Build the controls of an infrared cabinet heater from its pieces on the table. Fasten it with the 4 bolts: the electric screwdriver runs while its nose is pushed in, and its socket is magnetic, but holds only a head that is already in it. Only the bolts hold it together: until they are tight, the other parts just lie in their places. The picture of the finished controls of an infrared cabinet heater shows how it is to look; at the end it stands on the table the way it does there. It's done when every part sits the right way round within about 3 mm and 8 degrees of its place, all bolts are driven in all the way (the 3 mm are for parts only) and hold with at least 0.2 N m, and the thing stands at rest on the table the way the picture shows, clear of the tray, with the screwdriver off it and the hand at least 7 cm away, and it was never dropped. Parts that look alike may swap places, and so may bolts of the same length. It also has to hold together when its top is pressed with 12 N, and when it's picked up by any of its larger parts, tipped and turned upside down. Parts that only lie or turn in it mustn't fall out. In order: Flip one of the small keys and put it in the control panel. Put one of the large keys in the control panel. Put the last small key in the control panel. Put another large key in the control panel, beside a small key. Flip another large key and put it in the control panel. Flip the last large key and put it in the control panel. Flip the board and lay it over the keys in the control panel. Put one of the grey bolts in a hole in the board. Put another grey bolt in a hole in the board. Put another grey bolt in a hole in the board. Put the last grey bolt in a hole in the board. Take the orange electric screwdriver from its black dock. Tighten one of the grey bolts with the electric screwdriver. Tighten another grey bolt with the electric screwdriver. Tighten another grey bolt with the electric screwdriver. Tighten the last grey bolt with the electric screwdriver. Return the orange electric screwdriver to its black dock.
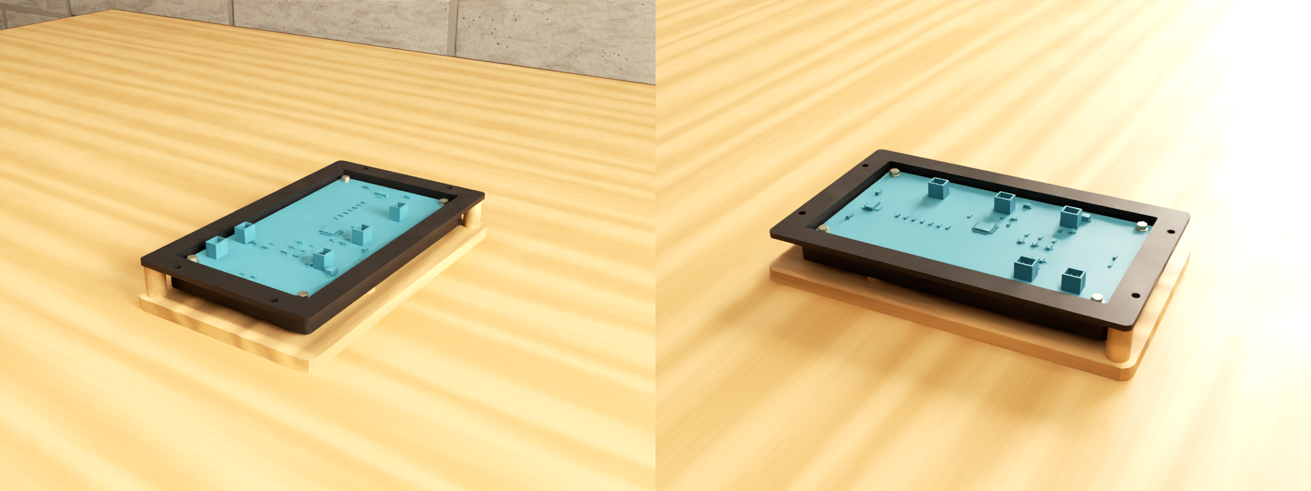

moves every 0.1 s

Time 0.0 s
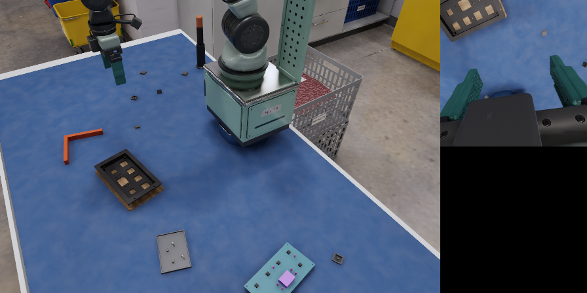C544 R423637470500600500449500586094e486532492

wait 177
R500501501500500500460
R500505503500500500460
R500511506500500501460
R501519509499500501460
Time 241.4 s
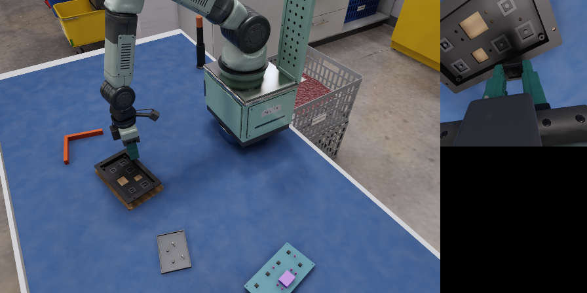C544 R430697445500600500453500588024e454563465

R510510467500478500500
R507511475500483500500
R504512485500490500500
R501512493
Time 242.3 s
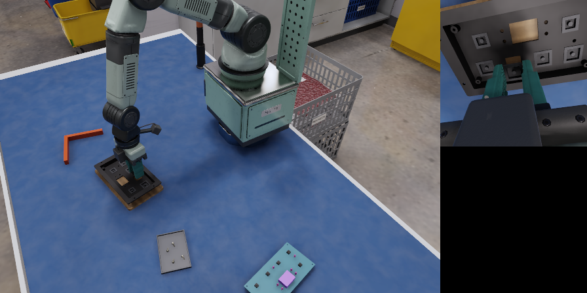C544 R434704434500600501432500573024e454570457

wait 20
R500501500
R500502499499500501500
R500503499498500502500
R500504500
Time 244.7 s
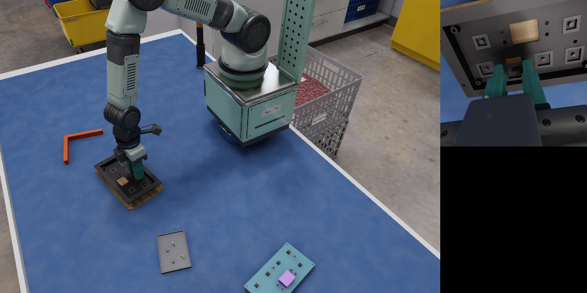C544 R434704434500600500432500573024e454570456

R500505500
R499505500
R499505500
R500504500
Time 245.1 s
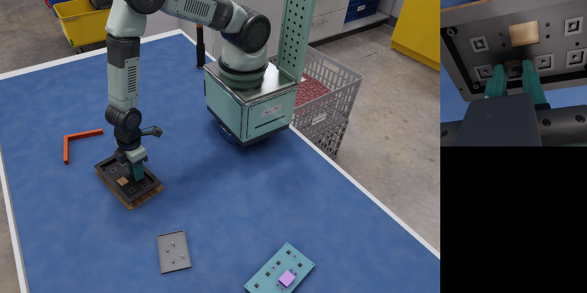C544 R433707434499600499432500573024e453571456

R500504499
R500503500
R500502500
R501502500
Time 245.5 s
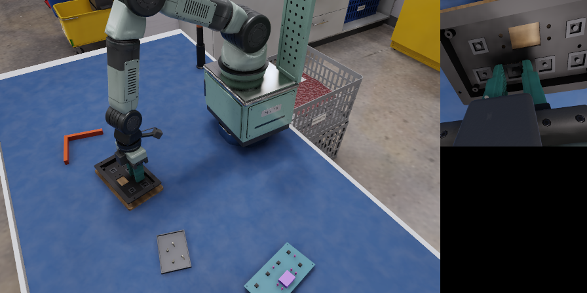C544 R433708434499600499432500573024e453572455

hold
R500502500
hold
hold
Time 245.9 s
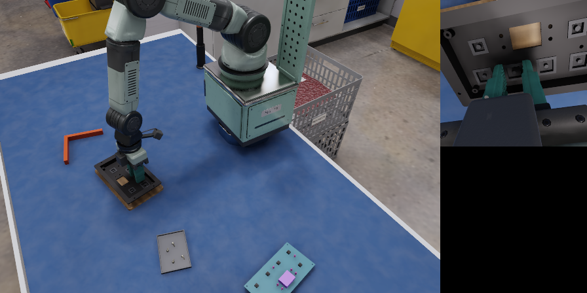C544 R434709434499600499432500573024e453573455

hold
hold
hold
hold
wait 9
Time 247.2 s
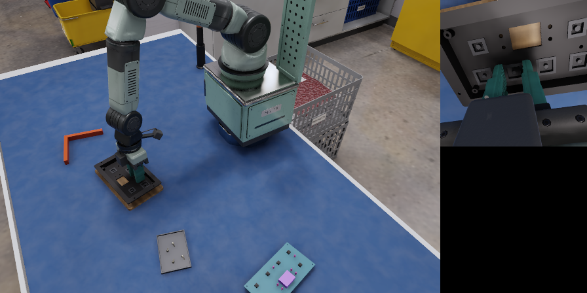C544 R434709434499600499432500573024e453573455

hold
hold
hold
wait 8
R500500500500500500515
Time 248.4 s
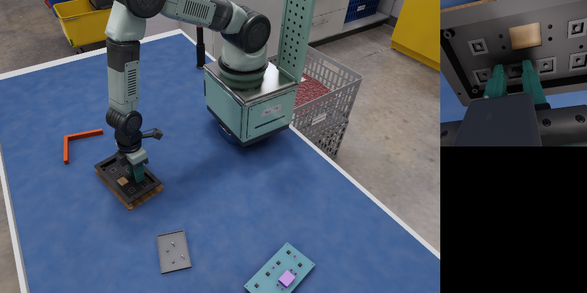C544 R434709434499600499432500573024e453573455

R500500500500500500504
hold
hold
hold
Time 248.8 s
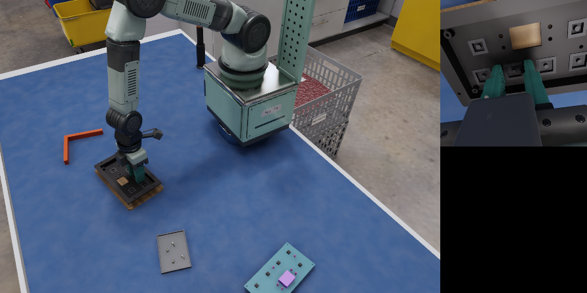C544 R434709434499600499432500573028e453573455

hold
R500497500
R500490501
R500483501
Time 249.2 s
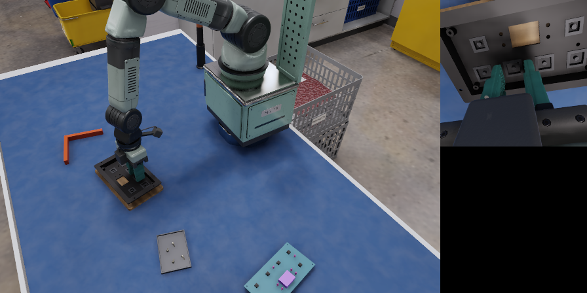C544 R434707434499600499432500573028e453572456

R500480500
R499480499
R500485500
R500490500
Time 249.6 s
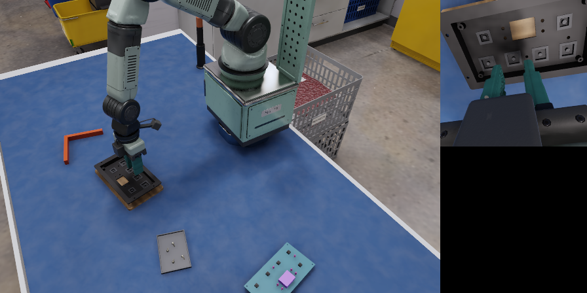C544 R433699434499600499432500573028e456566459

hold
R500499500
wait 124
R501497499
R503490498501500499500
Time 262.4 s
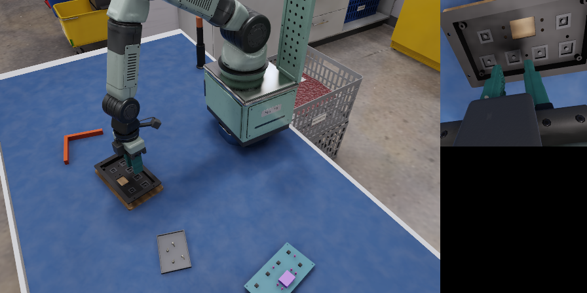C544 R434698434499600499432500573028e457564459

R509484495
R519481491503500499500e517485497
R529480487505499499500
R536477483506499498500
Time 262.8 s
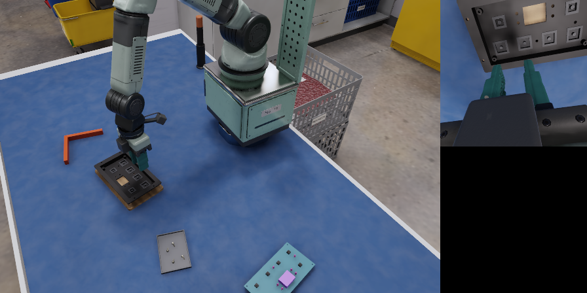C544 R441690431500600503432498573028e463559458

R540476481506499498500
R543476479506499499500
R545478478505499500540
R545480477504499501540
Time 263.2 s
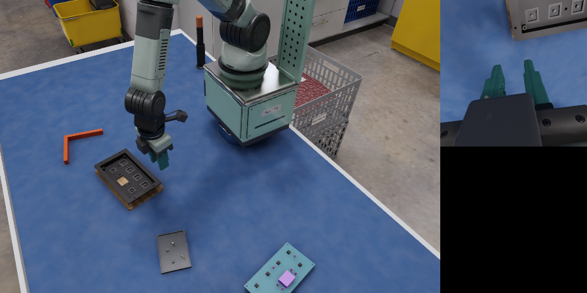C544 R458680422501599511431493572034e478552452

R546483476502499502540
R546486474500499504540
R544489474499499506531
R547490471498498507500
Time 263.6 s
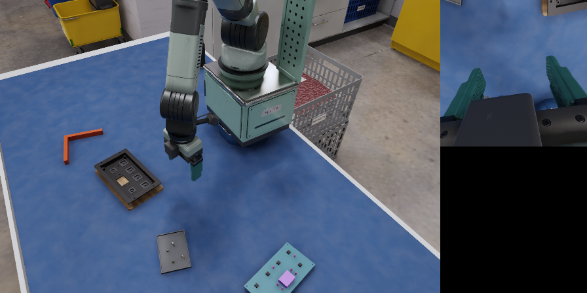C544 R477674412495599512430488571091e494548448

R547492471497498508500
R544494472496498509500
R544495472495497509500
R544496474495497509500
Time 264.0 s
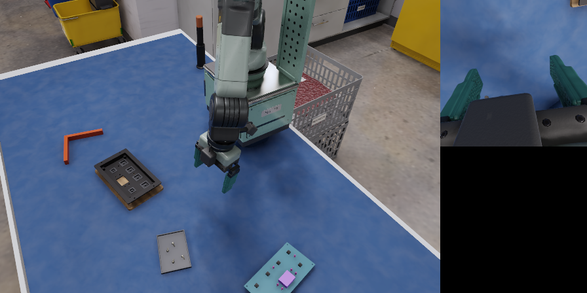C544 R496671400482598507430483569094e513547444

R546497473495498509500
R546500473494498509500
R548503471491498508500
R547506470489499507500
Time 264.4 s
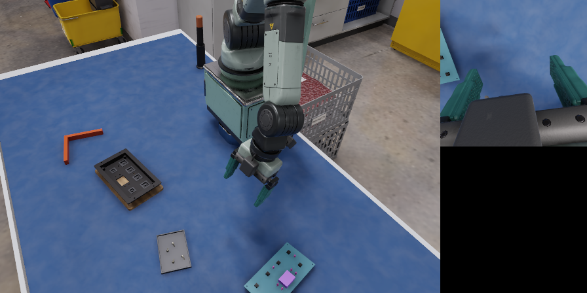C544 R516671389470595497430480569094e532551441

R548509470488499506500
R546513471486499506500
R544515472484498505500
R545517472483498504500
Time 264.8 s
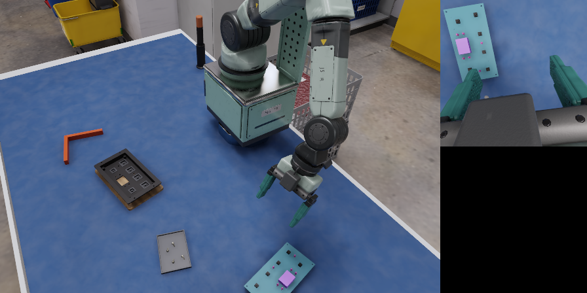C544 R535676377462590478431488571094e553560441

R541521474484499503500
R535528478487499503500
R523534484491499502500
R512540491495499501500e524540494
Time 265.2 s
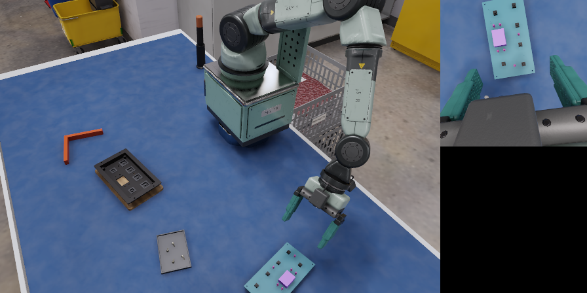C544 R550687368459583461430499571094e573575442

R503541496
R499535499
R499527500500500500500
R499519501
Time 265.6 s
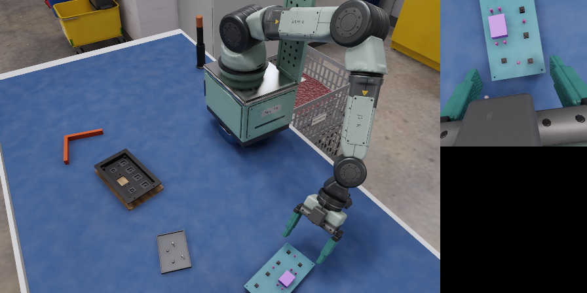C544 R551701367459582460430499571094e578588439

R500512501
R499506500
R499502500
hold
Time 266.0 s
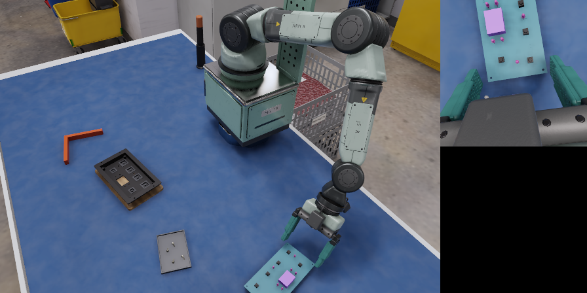C544 R551705367459582460430500571094e578591439

hold
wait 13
R500502500
R500504500
R499506500
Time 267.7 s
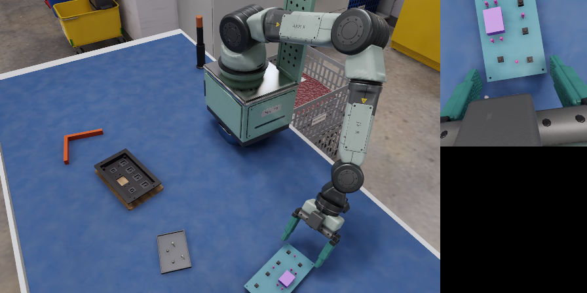C544 R551706367459582460430499571094e579592439

R500505500
R500505500
R500505500
R500505500
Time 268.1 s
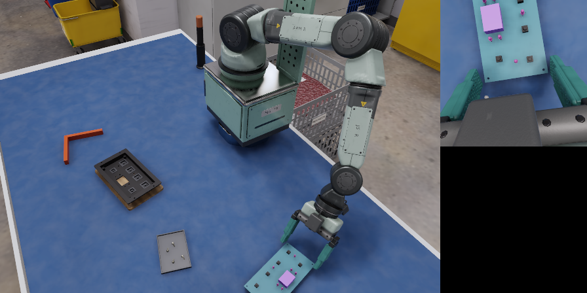C544 R550707367459582460430499571094e579594438

R500504500
R500504500
R500504500
R500504500
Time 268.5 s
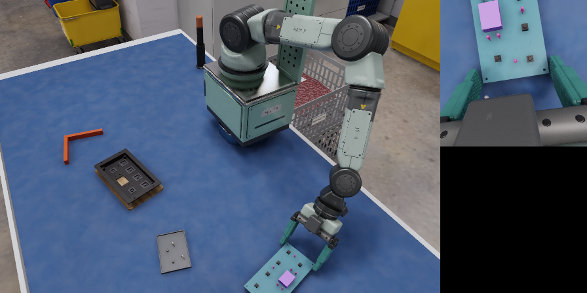C544 R550709367459582460430499571094e579595438

hold
hold
R500500500499500500460
R500500500499500500460
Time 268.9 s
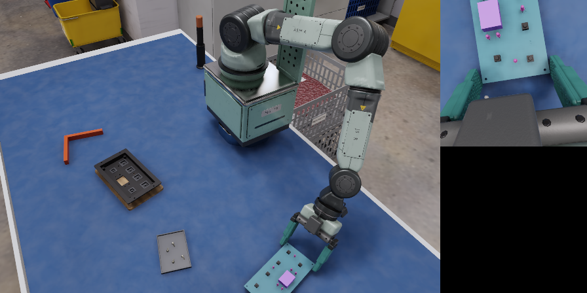C544 R550710367459582460430500571094e580596438

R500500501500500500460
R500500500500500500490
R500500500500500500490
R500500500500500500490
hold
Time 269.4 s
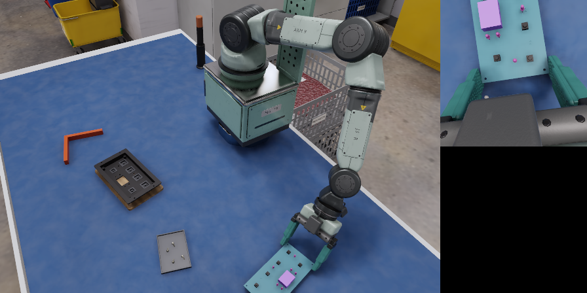C544 R550710367459582459430500571090e580596439

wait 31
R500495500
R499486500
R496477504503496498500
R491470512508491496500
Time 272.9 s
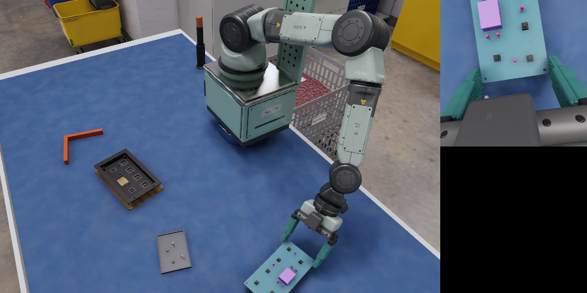C544 R550705368461583460428500570090e578590439

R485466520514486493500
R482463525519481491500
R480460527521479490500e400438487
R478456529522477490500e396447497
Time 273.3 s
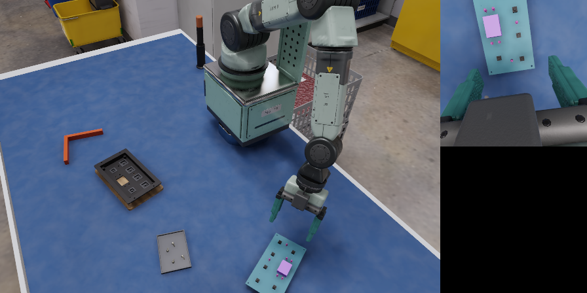C544 R542690377479594474413494549090e549565434

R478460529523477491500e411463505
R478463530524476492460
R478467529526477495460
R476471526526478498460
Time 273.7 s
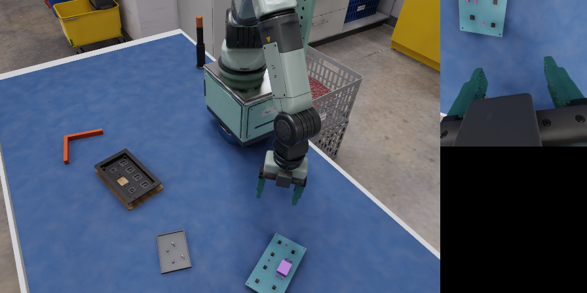C544 R533674389492600502401492515072e518553437

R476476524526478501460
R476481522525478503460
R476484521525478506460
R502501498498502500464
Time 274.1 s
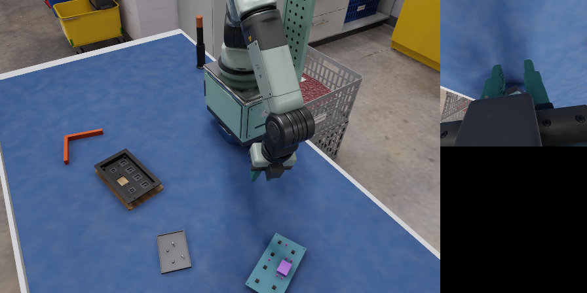C544 R524666398485594529402489485029e511556435

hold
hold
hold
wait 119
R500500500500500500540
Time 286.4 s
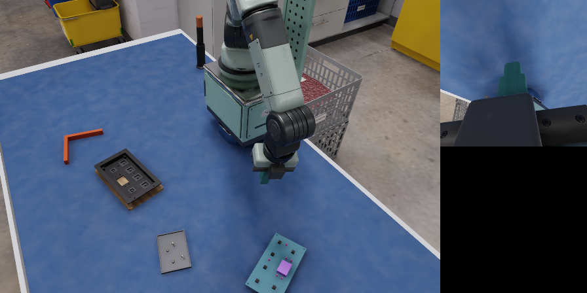C544 R526667396488596524401489491000e511554436

R502503499498501499540
R504506496496504499540
R507512492492507499540
R511518489489510499540
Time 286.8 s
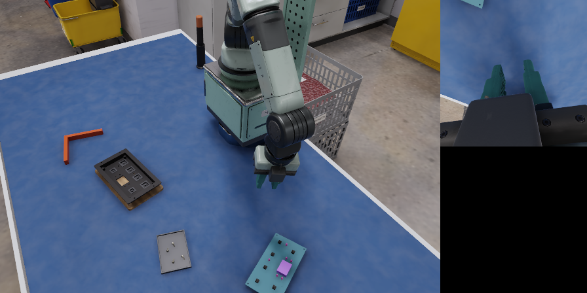C544 R529671394490598517400490499035e512554436

R515525485484514499540
R519530481481517500540
R522535478478520501538
R524538476476521502500
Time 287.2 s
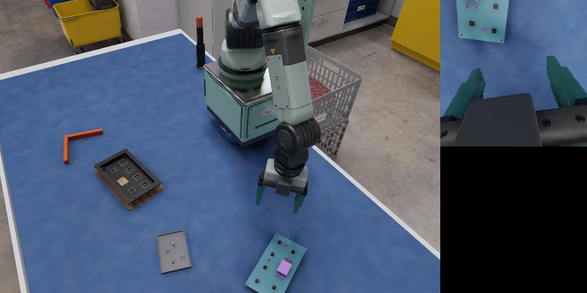C544 R537685386491599492404493527092e523557433

R523539476477520503500
R520537478479517505500
R517532482482514505500
R514526486486511505500
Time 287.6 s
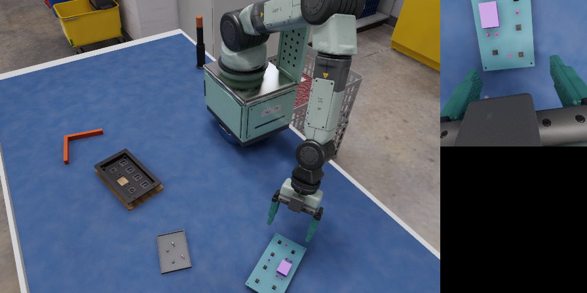C544 R544699378481593468413499550094e557571434

R507519491491507503500
R503515496
R500509499
hold
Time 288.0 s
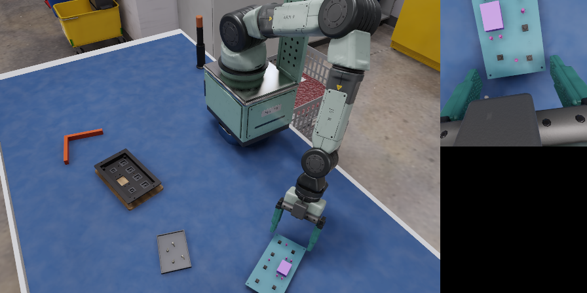C544 R546704376478591464415500553094e569580436

hold
R500500500
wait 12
R500502500
R500505500
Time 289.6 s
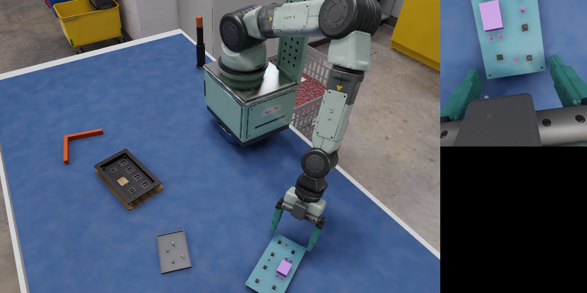C544 R546705376477591464415500553094e569580436

R500506500500501500500
R500506500
R500506500
R500505500
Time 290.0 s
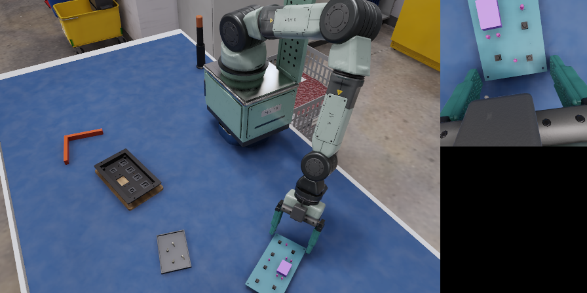C544 R546708376477591465416500554094e570583435

R500504500
R500504500
R500505500
R500506500
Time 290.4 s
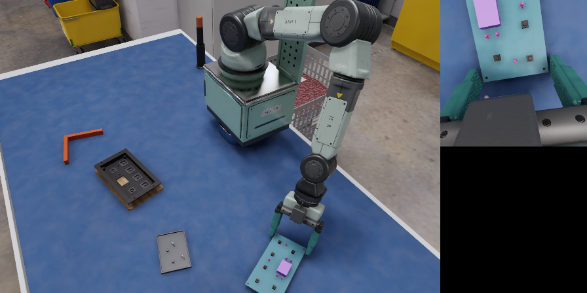C544 R546709376477591464416500554094e570584435

R500505499
R500504499
hold
hold
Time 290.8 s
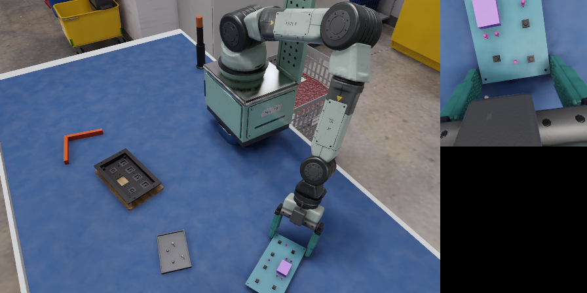C544 R546711376477591464416500554094e571586434

R500500500500500500460
R500500500500500500460
R500500500500500500460
R500500500500500500490
R500500500500500500490
R500500500500500500490
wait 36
R500499500
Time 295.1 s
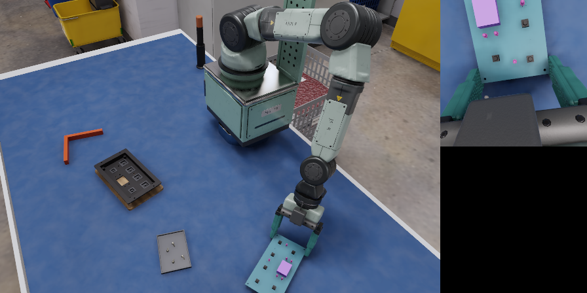C544 R546711376477591465416500554090e571586434

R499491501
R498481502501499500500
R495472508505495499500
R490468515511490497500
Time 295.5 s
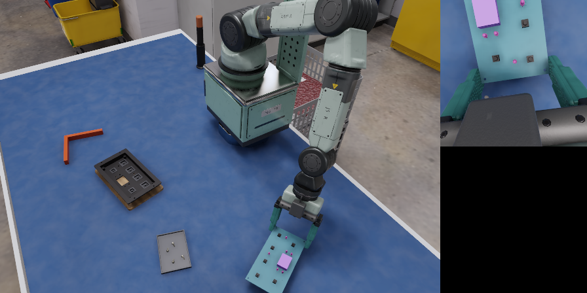C544 R544702378480593468413498549090e566578435

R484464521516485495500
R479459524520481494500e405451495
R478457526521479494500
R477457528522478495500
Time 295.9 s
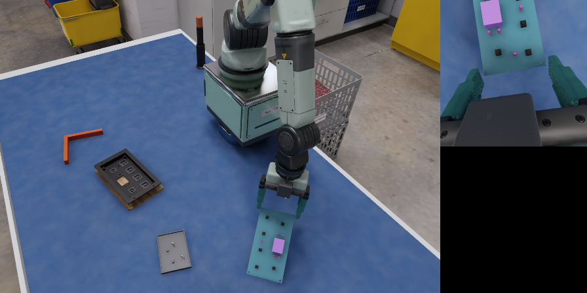C544 R537688387491599488404495527090e531559433

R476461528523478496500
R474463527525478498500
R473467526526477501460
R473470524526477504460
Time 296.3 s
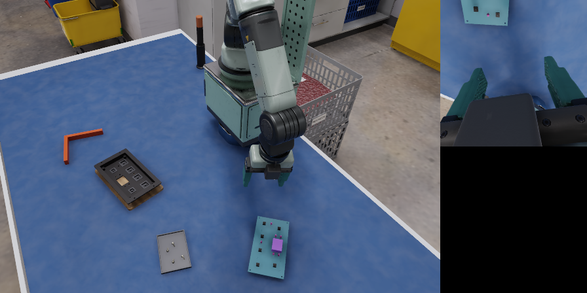C544 R525671399491597523401493489077e510554437

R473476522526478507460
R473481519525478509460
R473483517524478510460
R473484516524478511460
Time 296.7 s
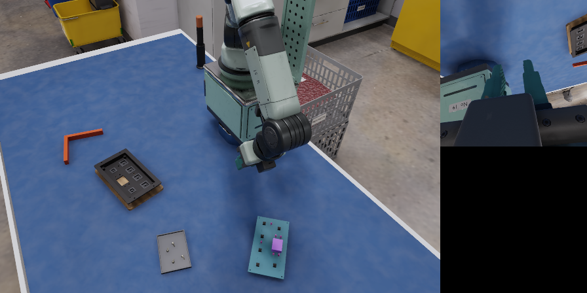C544 R513662407468582547411490456020e510557434

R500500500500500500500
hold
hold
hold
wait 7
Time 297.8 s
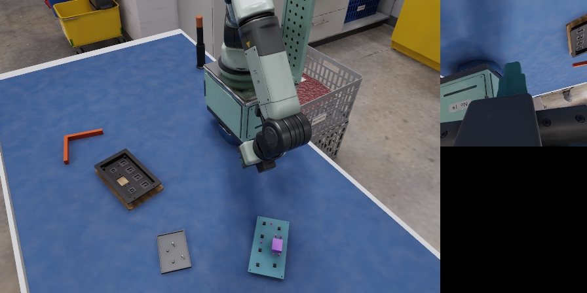C544 R515663406471584545409490460000e510557434

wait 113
R500500501500500500540
R502502504501502499540
R504505508501504499540
R506511516502507498540
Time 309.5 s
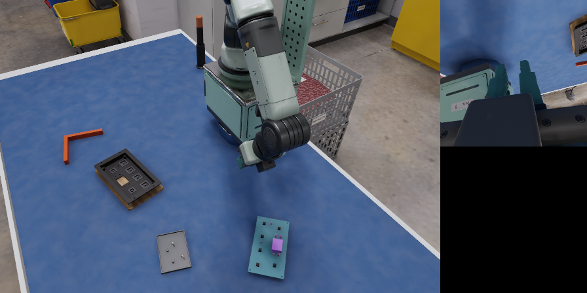C544 R516664408473584547408492462026e510557434

R509517523503509497540
R513524525500512496540
R517529521495515496539
R519534510486516497500
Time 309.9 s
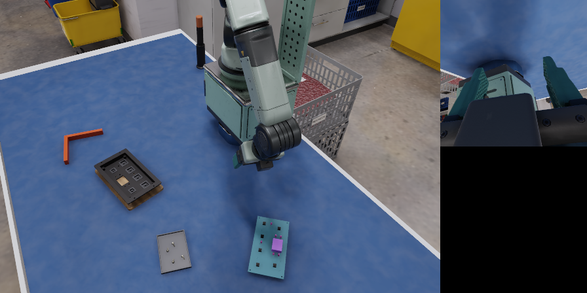C544 R521674417485586549402496478084e508558433

R519537497478515499500
R518537486472514501500
R517534480470514502500
R515527475471511501500
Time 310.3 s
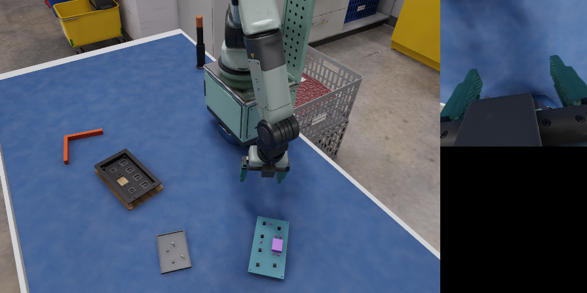C544 R528689413492598518400492501094e516558433

R514523472471509500500
R513519471472508500500
R513515469473507500500
R511512468475505500500
